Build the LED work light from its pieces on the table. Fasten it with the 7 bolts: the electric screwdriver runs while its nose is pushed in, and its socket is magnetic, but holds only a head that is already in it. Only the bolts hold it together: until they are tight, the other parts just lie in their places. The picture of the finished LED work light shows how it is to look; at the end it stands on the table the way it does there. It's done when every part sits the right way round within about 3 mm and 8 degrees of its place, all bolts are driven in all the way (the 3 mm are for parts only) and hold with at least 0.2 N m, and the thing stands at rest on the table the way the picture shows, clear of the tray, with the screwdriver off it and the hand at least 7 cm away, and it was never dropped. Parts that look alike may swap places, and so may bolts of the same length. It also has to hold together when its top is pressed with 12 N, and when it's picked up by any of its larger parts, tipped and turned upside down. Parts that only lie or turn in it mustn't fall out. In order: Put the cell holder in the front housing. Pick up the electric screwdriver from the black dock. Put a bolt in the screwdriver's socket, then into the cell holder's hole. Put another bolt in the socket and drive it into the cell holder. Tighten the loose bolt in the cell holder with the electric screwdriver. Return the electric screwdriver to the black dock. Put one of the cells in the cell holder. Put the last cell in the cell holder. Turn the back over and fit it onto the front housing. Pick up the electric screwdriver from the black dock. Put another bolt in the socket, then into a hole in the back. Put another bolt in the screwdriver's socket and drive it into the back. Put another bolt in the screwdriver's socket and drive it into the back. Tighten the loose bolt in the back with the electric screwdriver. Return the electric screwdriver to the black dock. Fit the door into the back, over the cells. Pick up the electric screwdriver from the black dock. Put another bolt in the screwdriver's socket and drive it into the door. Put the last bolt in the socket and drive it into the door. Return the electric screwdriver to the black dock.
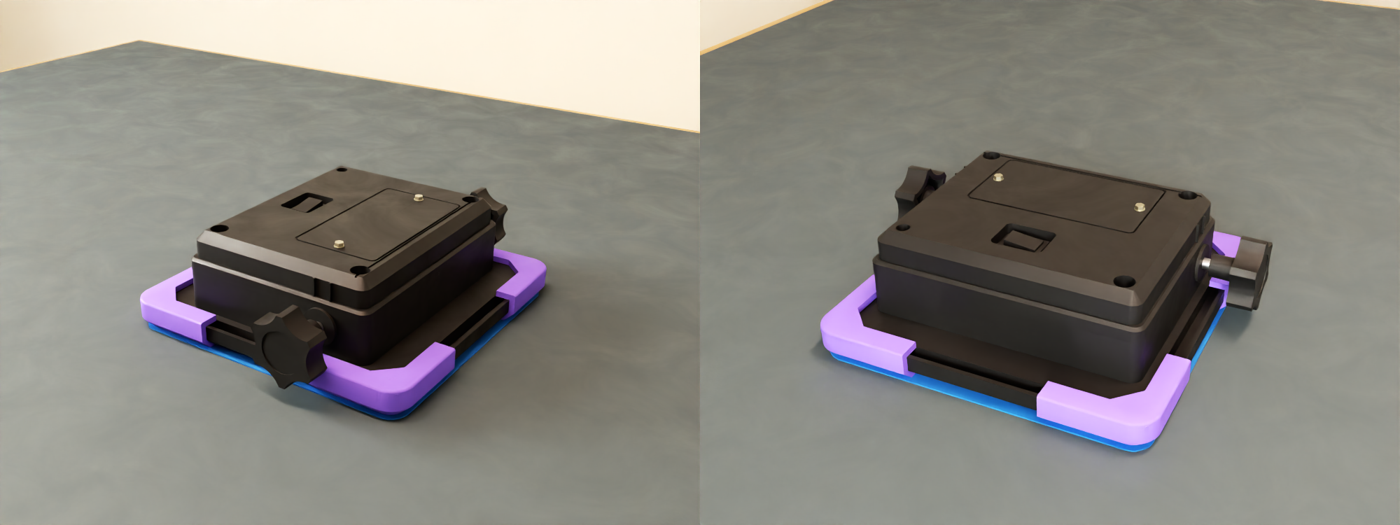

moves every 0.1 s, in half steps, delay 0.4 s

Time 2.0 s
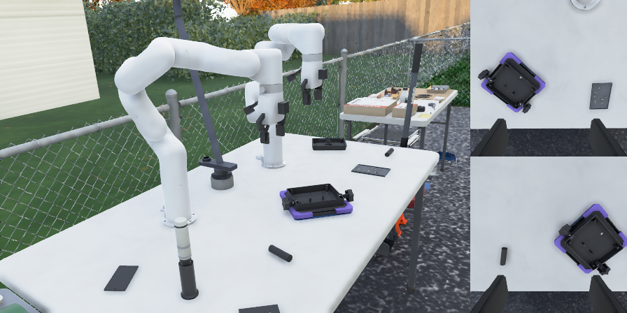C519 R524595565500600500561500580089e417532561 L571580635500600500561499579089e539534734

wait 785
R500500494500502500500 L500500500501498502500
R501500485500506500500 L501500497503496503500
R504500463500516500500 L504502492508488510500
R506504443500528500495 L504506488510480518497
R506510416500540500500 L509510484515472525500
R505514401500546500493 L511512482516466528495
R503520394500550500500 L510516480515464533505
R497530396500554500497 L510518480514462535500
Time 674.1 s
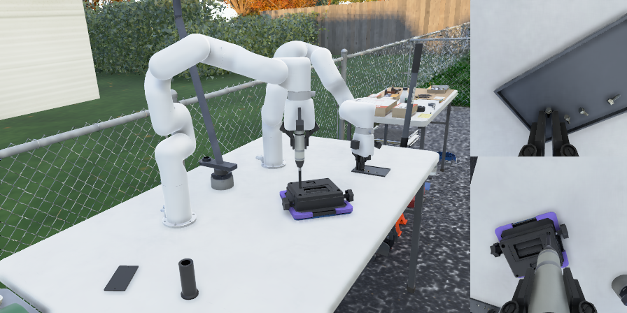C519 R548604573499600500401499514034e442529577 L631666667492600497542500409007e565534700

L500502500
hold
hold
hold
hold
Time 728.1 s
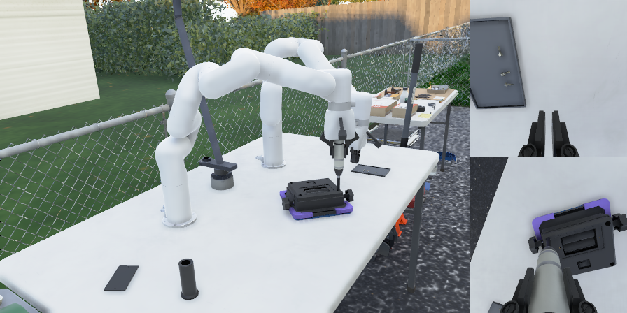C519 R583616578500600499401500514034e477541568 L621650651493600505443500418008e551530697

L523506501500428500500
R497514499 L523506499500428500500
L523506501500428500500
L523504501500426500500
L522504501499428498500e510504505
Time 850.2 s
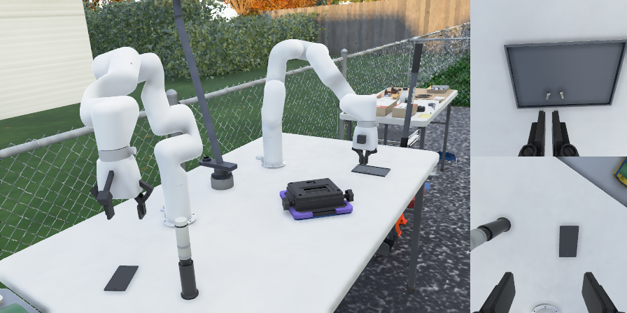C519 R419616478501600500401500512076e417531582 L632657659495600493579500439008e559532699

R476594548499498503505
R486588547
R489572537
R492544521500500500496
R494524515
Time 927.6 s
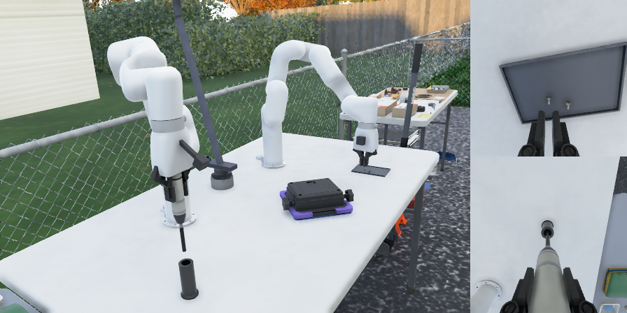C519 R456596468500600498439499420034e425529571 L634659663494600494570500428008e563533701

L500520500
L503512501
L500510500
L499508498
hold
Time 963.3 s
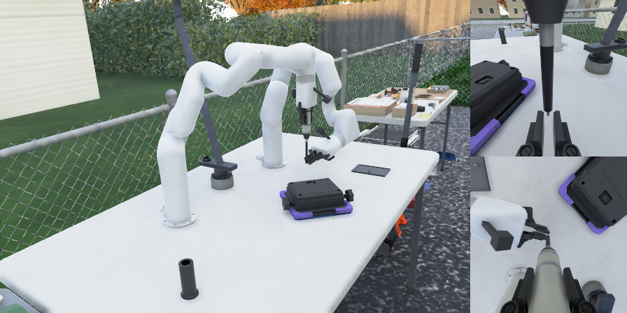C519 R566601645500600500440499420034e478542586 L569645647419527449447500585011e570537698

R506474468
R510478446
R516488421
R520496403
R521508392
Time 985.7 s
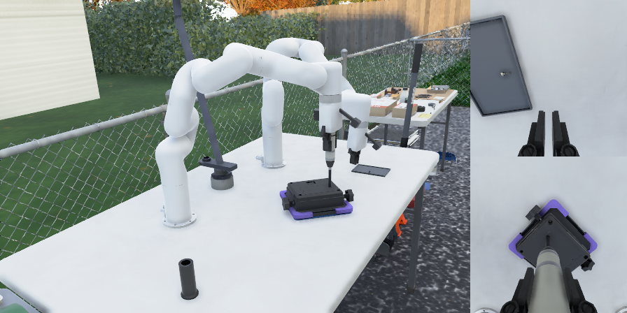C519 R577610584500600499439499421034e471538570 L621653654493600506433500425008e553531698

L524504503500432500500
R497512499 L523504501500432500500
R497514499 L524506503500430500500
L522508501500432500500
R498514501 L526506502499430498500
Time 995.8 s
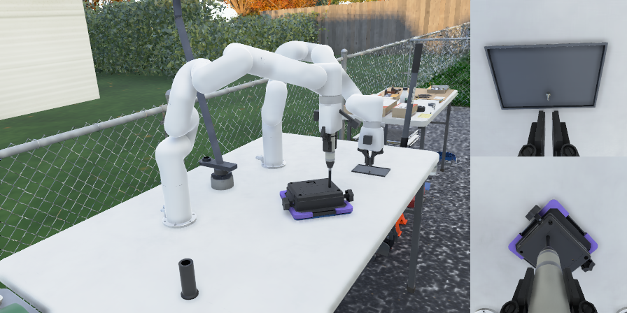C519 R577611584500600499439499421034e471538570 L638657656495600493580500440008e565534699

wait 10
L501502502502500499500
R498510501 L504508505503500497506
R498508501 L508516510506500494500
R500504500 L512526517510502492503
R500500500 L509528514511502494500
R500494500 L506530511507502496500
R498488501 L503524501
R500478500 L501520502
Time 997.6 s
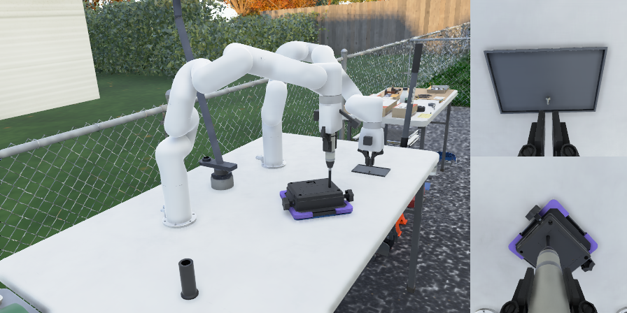C519 R577611584500600499439499421034e471538570 L639658657497600496580500440008e565535698

R502468499 L500510500
R503468501 L499506498
R498480501
R500486500
hold
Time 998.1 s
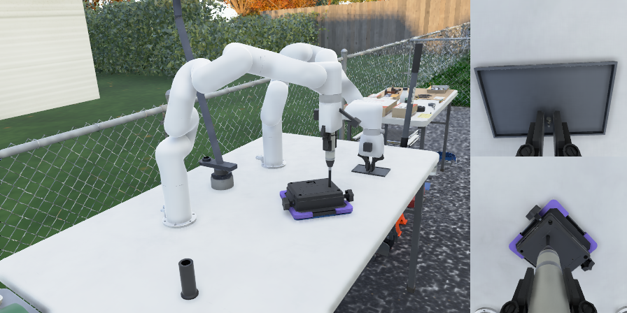C519 R576609584500600499439499421034e471537570 L640665659500600501579501438011e570537697

hold
hold
L498500501500500500489
R500496500
L500500500
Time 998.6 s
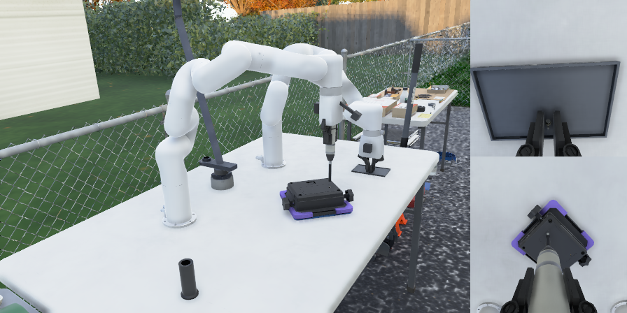C519 R577604584499600499439499421034e471537570 L640666659500600501579501438011e570537697

hold
hold
hold
hold
hold
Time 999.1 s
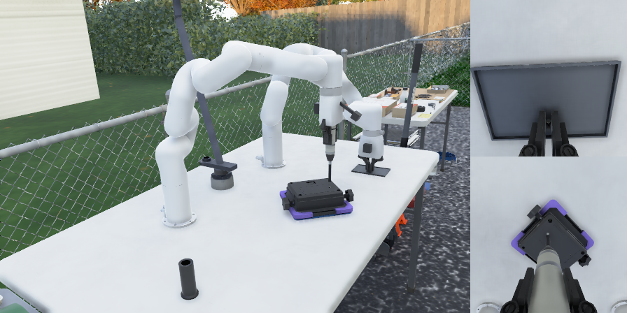C519 R577604584499600499439499421034e471537570 L640666659500600501579501438007e570537697

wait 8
L500498500
L500494500
L501490504
L504488507
L508492512
L511496513
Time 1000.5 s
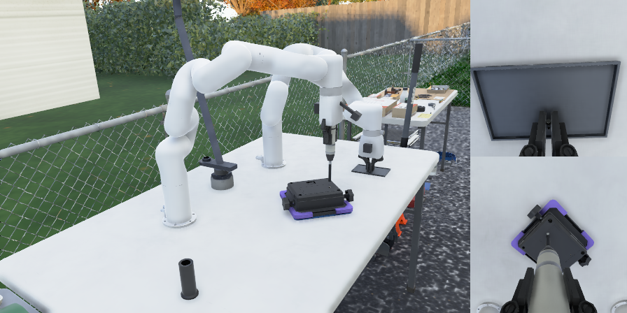C519 R577604584499600499439499421034e471537570 L640666659500600501579501438006e570537697

L509504514
L507510508e513506508
L503512503
hold
L499502498
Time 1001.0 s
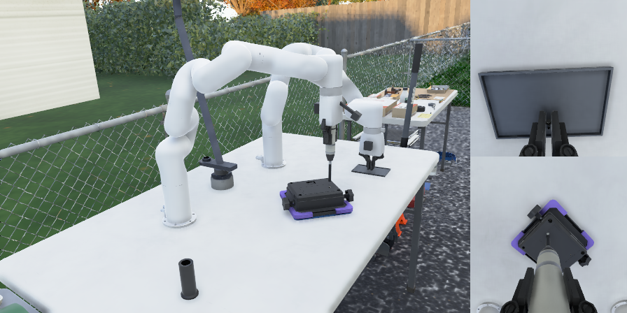C519 R577604584499600499439499421034e471537570 L641663661500600501579500438006e569537698

hold
hold
hold
hold
hold
hold
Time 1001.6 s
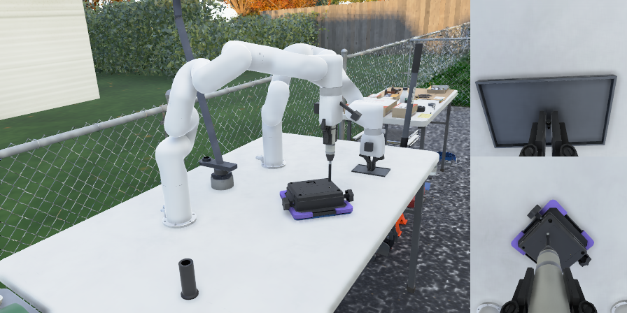C519 R577604584499600499439499421034e471537570 L642665662500600501579501438006e571537699

hold
L500500500500500500514
L500500500500500500505
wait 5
L500496500
L500494500
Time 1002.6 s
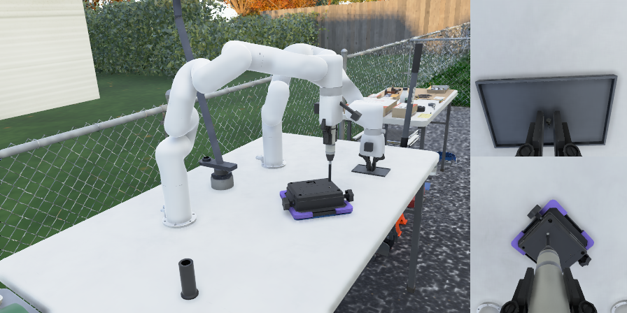C519 R577604584499600499439499421034e471537570 L642665662500600501579501438011e571537699

L499486498
L497482497498500501503
L492478490493500504503
L487482487490500508497
L489486487490500508500
L494490487494500506500
hold
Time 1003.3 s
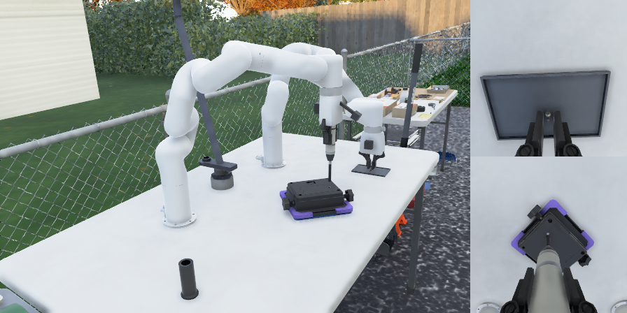C519 R577604584499600499439499421034e471537570 L642662661500600500579500438015e569536699

L499498496
hold
hold
hold
hold
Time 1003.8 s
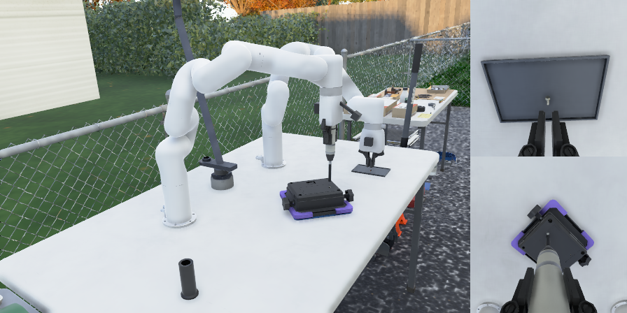C519 R577604584499600499439499421034e471537570 L640660659495600494579500438008e567536700

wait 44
L500502500
L500508500
L500514500
L500520500
L500518500
L498518501
L500512500
L500512500
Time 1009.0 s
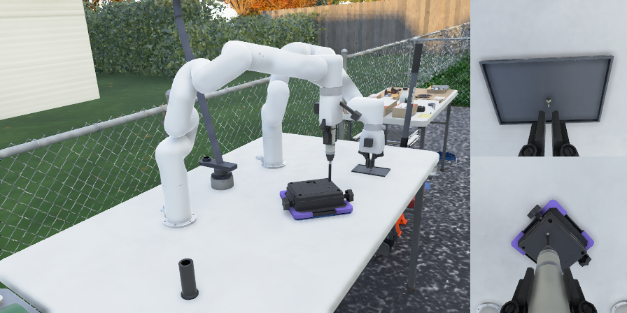C519 R577604584499600499439499421034e471537570 L639661659494600494579501439008e568536700

L502508499
L502506499
hold
hold
L498504501498498501500
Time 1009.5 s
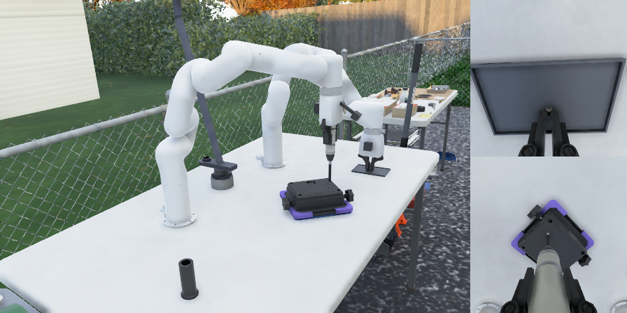C519 R577604584499600499439499421034e471537570 L639665659494600494579501438008e571537699

hold
L498504501500500500495
hold
hold
L498504501500500500494
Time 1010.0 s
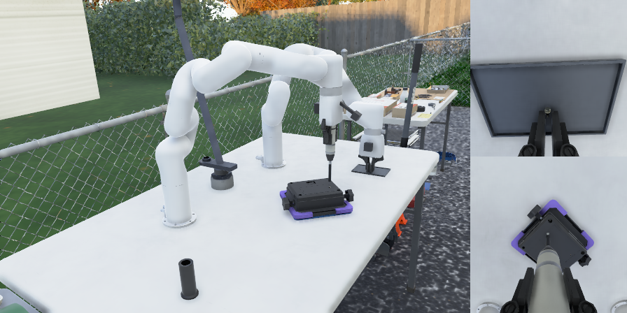C519 R577604584499600499439499421034e471537570 L640666659495600493579500439007e571538699

hold
hold
hold
hold
hold
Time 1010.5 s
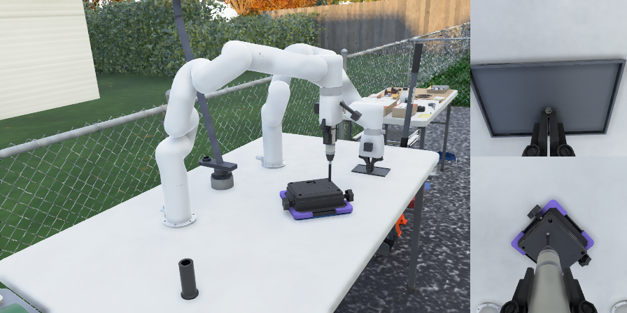C519 R577604584499600499439499421034e471537570 L640666659495600494579500439002e571538699

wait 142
R501498502 L498502501
R499496504 L498498501
R499496509 L498492501
R499492515 L497480499500504500500
R497490522 L497472499500512500500
R497488528 L491472499500524500500
R496488531 L485478499501538502500
R495488535 L480482496500552500500
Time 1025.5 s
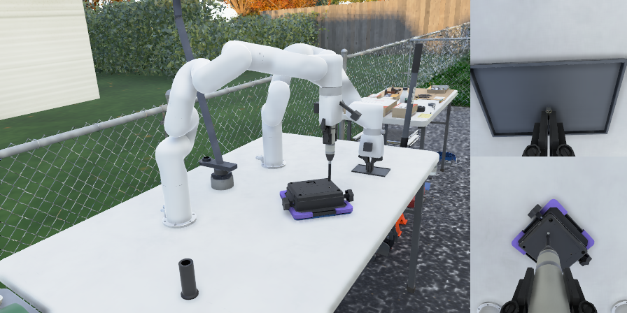C519 R577604585499600499439499421034e471537570 L639665659495600494579500439002e571537699

R495490535 L476488497500562500500
R493490536 L473490501501568502500
R491490537 L473490501501570502500
R492490539 L474490498500572500500
R495490535 L473492496500570500500
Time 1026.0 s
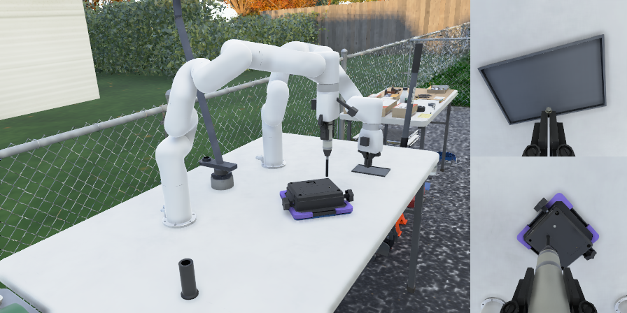C519 R576602592499600499439499421034e471537572 L636659658493600495560500420002e566535700

R494490534 L473492496500570500500
R493490536 L474492498501570502500
R495490535 L472492497501572502500
R497490537 L472492497500570500500
R496492537 L473490494500570500500
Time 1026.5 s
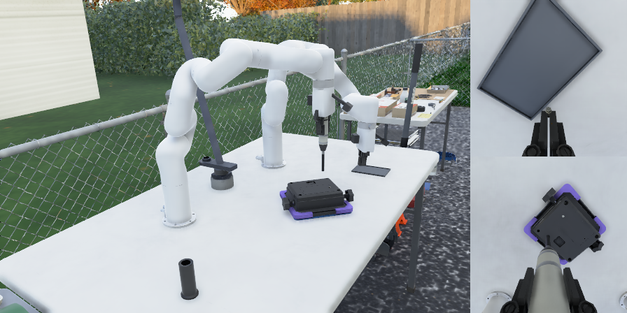C519 R574600602499600499439499421034e471537574 L629657658491600500501500400002e561533700

R494490538 L472492497497572499500
R495490535 L469492496495570497500
R494492534 L467492496492568496500
R494492534 L468490492485566492500
R494490538 L466492492476562491500
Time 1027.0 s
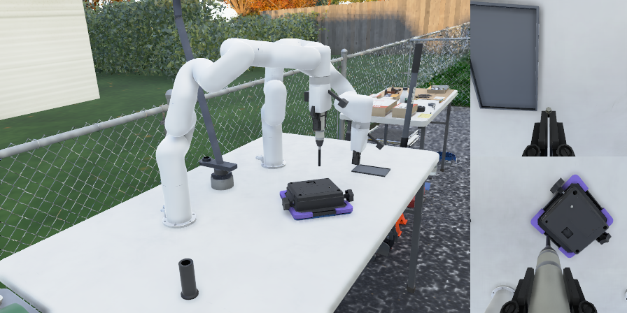C519 R572598612499600499439499421034e472538577 L622654657493600506437500423002e553531699

R494492538 L464494493465556489500
R493494536 L466494492456552489500
R495494535 L462494494451548493500
R496494537 L460492492449546498500
R494496538500498500500 L454490490446544503500
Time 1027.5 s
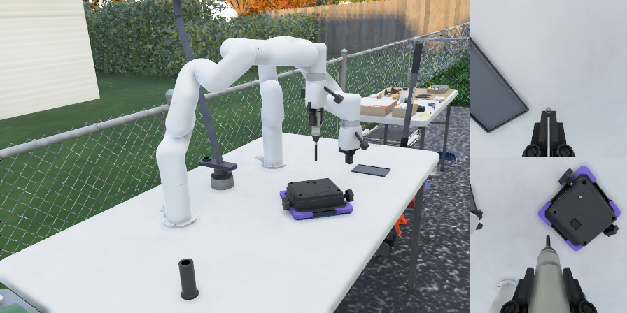C519 R571596620499600499439499421034e473539579 L614652655499600497406498466002e541529698

R495494535 L449488487446546508500
R493494536 L444486489445548512500
R494498534 L442484490446546516500
R496500533 L435484490446546522500
R495500535 L427486490449548525500
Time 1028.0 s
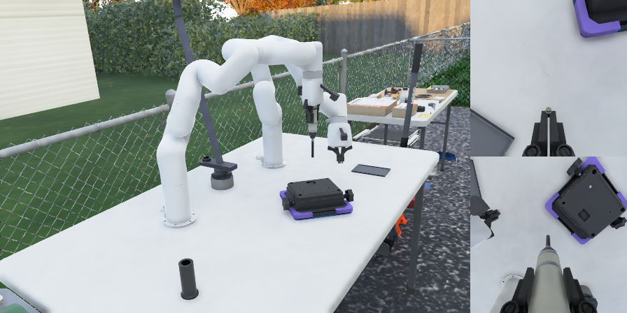C519 R569595629499600499439499421034e475540582 L604650653495590457400498509002e531529702

R495498535 L419488491451548531500
R495498535 L417490492458544531500
R497502528 L419498491466538530500
R496502520 L438500491474530523500
R500500513 L456502494484520516500
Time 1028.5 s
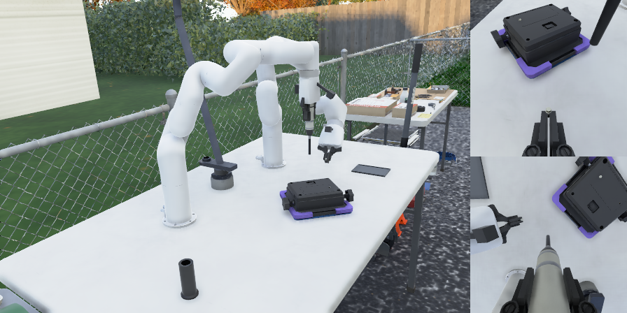C519 R568595638499600499440499420034e477542585 L587647650460560431413500549002e543529703

R499500509 L476500497491512509500
hold
hold
L500500500
hold
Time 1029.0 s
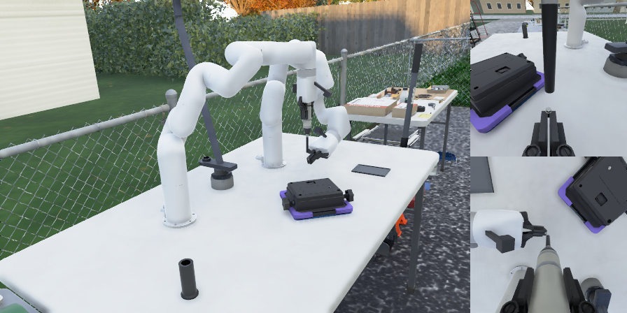C519 R567595645500600499440499420034e479544587 L570646648431529434431500572002e563534700

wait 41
R500500500
R500506500
R498512501
R496518499
R498516501
R498514501
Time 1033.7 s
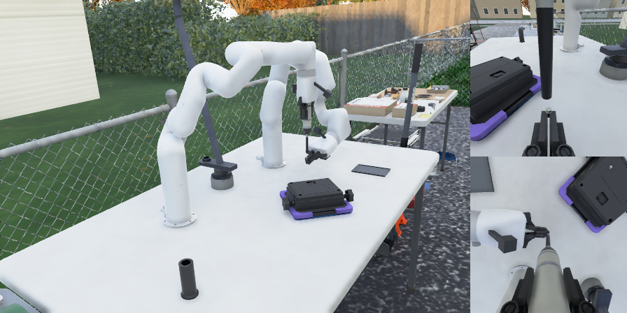C519 R567596646500600499440499420034e479544587 L569646648429527435433500574002e565535700

R501510502
R500506500
R500502500
hold
R498502501
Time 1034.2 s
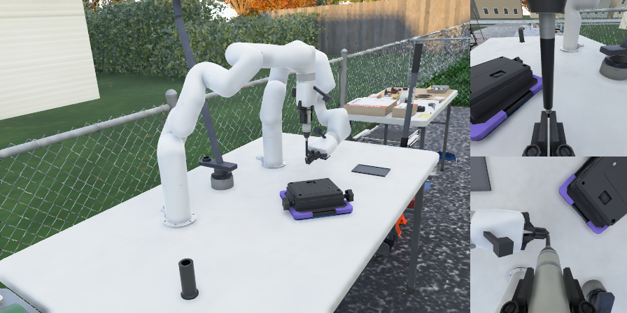C519 R566600646499600499440499420034e478543587 L569646648429527435433500574002e565535700

hold
hold
hold
hold
hold
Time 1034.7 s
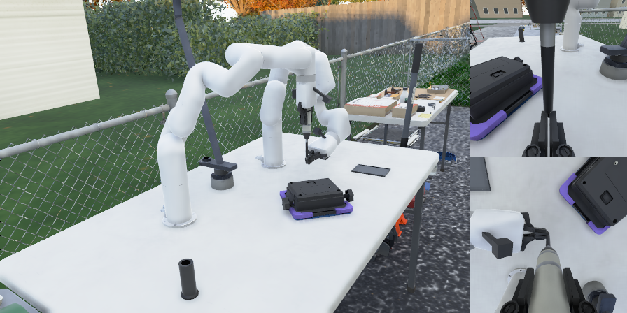C519 R566601646500600499440499420034e478543587 L569646648429527435433500574002e565535700

hold
hold
hold
hold
hold
hold
R500500500
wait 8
R497500499500502500500
R497500499500522500500
R500500500500544500500
R501498502498560501500
R501498502498564501500
R502498499500568500500
R501498497501568502500
R502496499500570500500
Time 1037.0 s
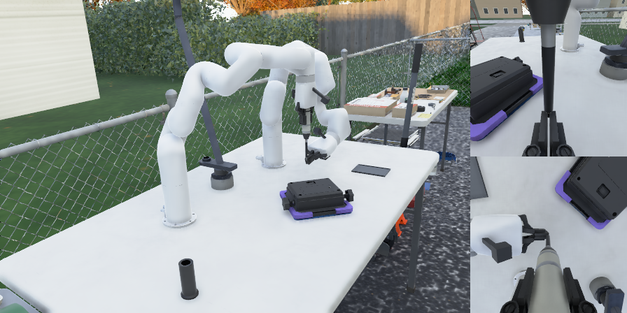C519 R566601645500600499428499430034e477542587 L569646647429527435433500574002e565535700

R500496500498570501500
R500496500498570501500
R501496497500568500500
R500496500498532501500
R500498500498492501500
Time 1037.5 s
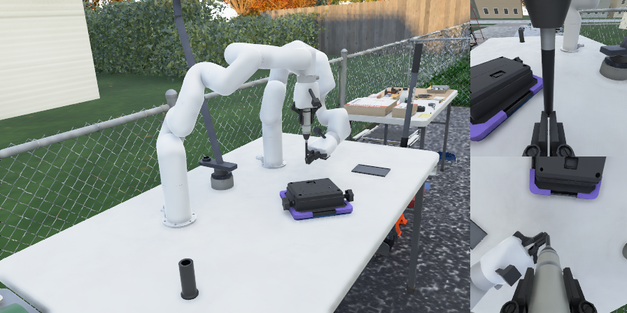C519 R566601646499600499401499484034e477543589 L569646647429527435433500574002e565535700

R500498500498478501500
R499496498500486500500
hold
R499494498
R500494500
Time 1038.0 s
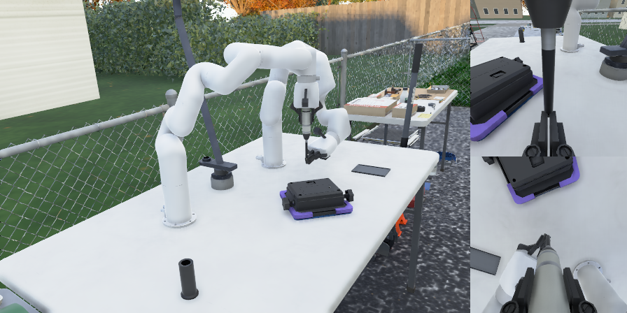C519 R567601646498600499402499520034e477543590 L569646647429527435433500574002e565535700

hold
hold
hold
hold
hold
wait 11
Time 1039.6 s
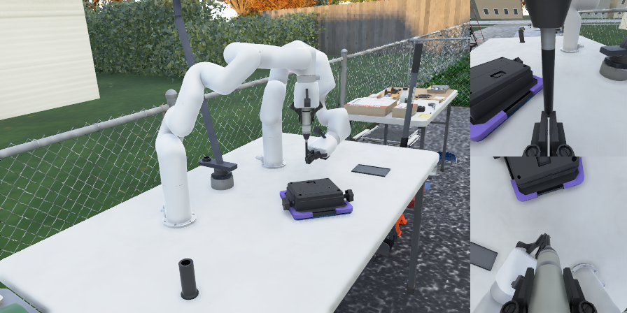C519 R567601646499600500401499514034e477543590 L569645647429527435433500574002e565535700

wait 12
L500502500502500499514
hold
hold
L498500501500500500495
R498500501
R500496500 L500500500
R499488498
R501482496
R496476480
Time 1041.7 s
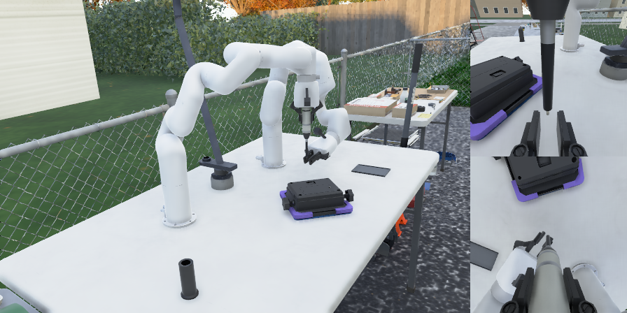C519 R567601646499600499401499514034e477543590 L569646648429527435433500574020e565535700

R492476463
R488480439
R482488422
R481498411
R477506406
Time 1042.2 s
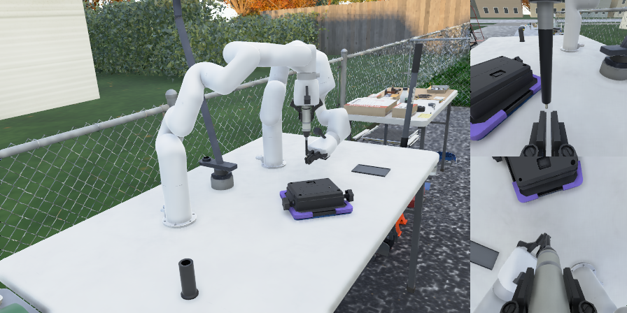C519 R566598644498600499401499514034e476542589 L569646648429527435433500574005e565535700

R476514403
R475516399
R475518399
R475522401
R477522400
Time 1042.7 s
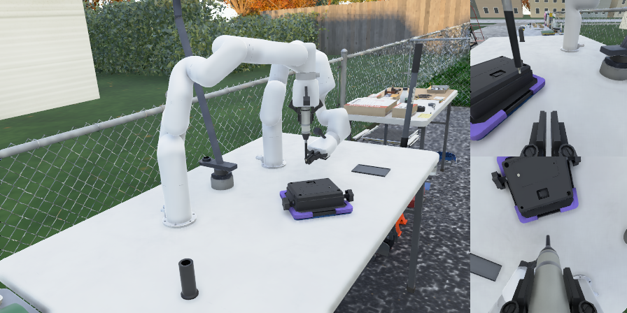C519 R562596625499600499401499514034e465535582 L569646648429527435433500574005e565535700

R477522400
R479520412
R481518424500500500500
R485512444
R491506465
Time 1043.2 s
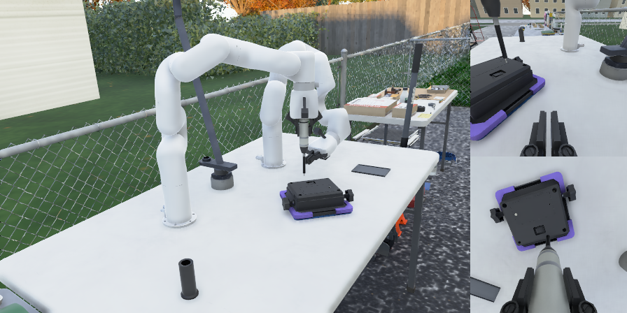C519 R556602599499600499401499514034e452530577 L569646648429527435433500574005e565535700

R497500486
R498500494
hold
hold
hold
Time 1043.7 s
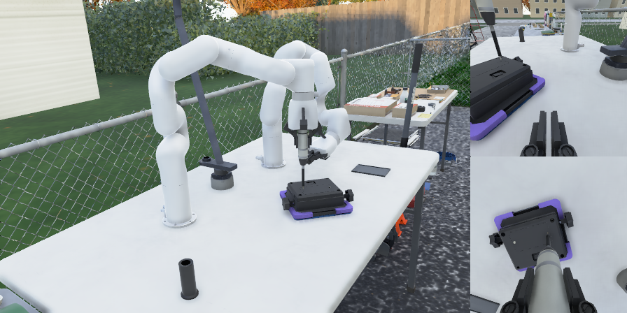C519 R552606582499600500401499514034e447529575 L569646648429527435433500574005e565535700

hold
hold
hold
hold
hold
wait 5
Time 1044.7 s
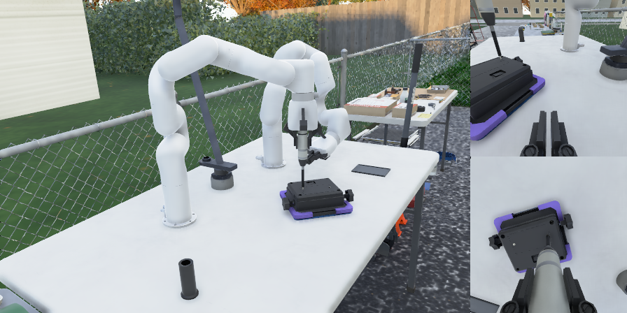C519 R552606581498600500401498514034e447529575 L569646648429527435433500574005e565535700

hold
hold
hold
hold
hold
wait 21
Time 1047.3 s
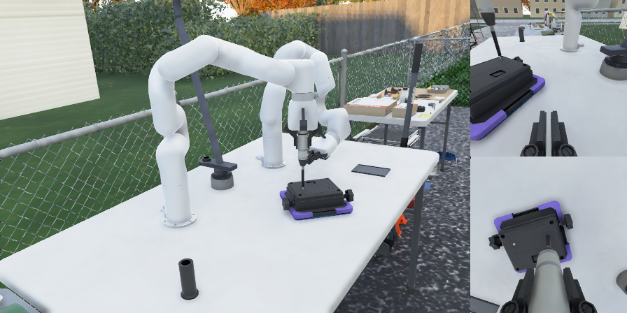C519 R552606581498600500401498514034e447529575 L569646648429527435433500574005e565535700

hold
hold
hold
hold
hold
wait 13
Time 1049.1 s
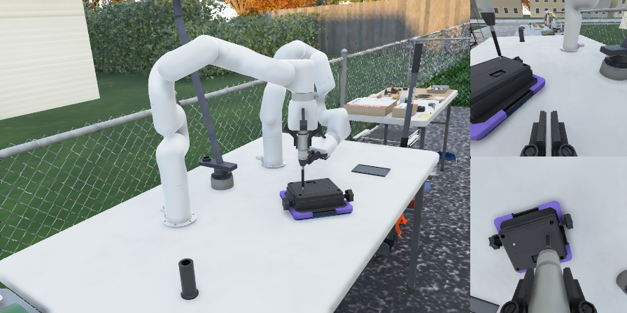C519 R552606581498600500401498514034e447529575 L569646648429527435433500574005e565535700

hold
hold
hold
hold
hold
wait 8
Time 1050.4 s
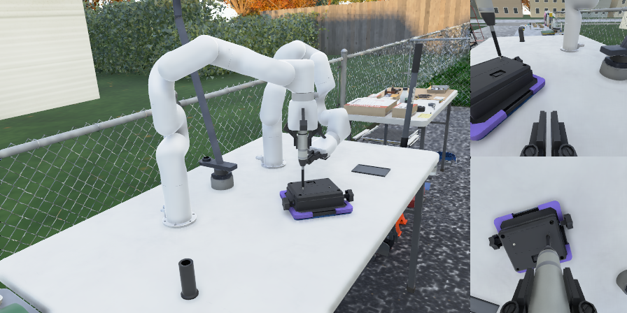C519 R552606581498600500401498514034e447529575 L569646648429527435433500574005e565535700

hold
hold
hold
hold
hold
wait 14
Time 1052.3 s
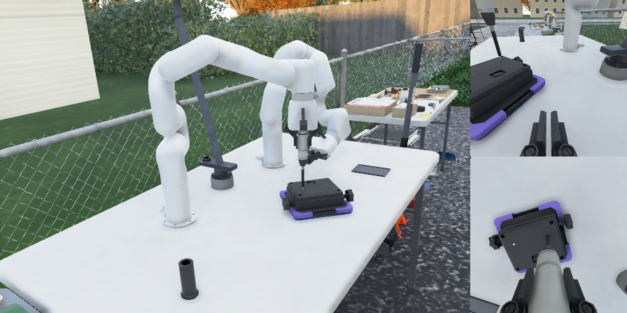C519 R552606581498600500401498514034e447529575 L569646648429527435433500574005e565535700

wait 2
R502502499
R502504499
R503508501
R503506501
hold
R501500502
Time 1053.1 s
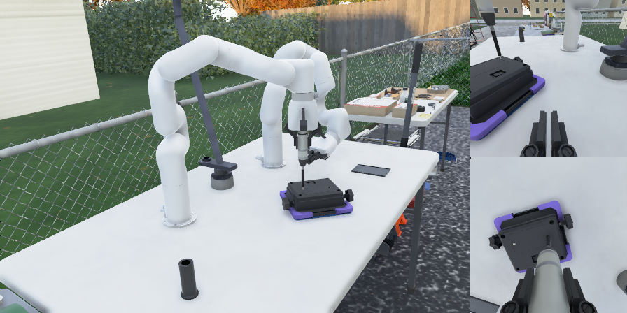C519 R552606581499600500401499514034e447529575 L569646648429527435433500574005e565535700

hold
hold
R502498499
R502498499502500499500
hold
